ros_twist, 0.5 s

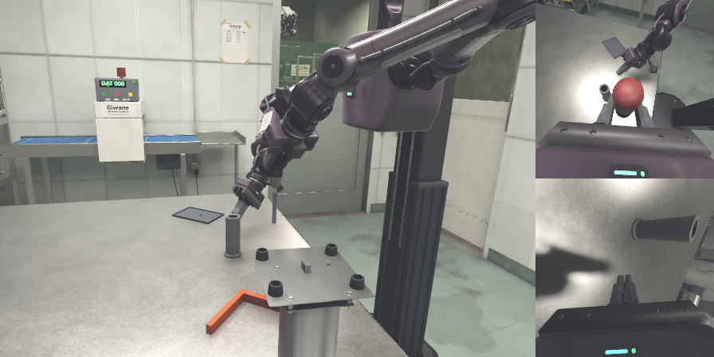R 503 -10 49, 57 37 -73, 54 50 68, 2. L 438 181 263, 14 -67 -73, -98 -20 0, 33. Base. Camera 687 989 447, -27 -93 -25, -96 27 3

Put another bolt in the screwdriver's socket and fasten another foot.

right_twist: {linear: {x: -0.066, y: 0.101, z: 0.007}, angular: {x: -0.45, y: -0.68, z: 0.82}}
right_gripper: {position: 0.000}
left_twist: {linear: {x: -0.020, y: -0.062, z: -0.028}, angular: {x: 0.00, y: 0.01, z: -0.12}}
left_gripper: {position: 0.000}
cmd_vel: {linear: {x: 0.000, y: 0.000}, angular: {z: 0.000}}
